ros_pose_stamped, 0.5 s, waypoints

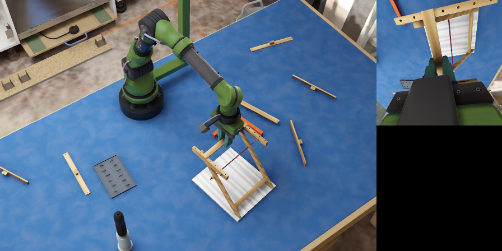R 422 67 205, 0 0 -100, 99 16 0, 18. Camera 1139 -574 1605, -48 33 -81, 57 82 0
pose: {position: {x: 0.4216, y: 0.0669, z: 0.2048}, orientation: {x: 0.648, y: 0.762, z: 0.000, w: 0.001}}
gripper: {position: 0.0175}

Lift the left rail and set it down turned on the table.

pose: {position: {x: 0.4224, y: 0.0673, z: 0.2037}, orientation: {x: 0.648, y: 0.762, z: 0.000, w: 0.001}}
gripper: {position: 0.0435}
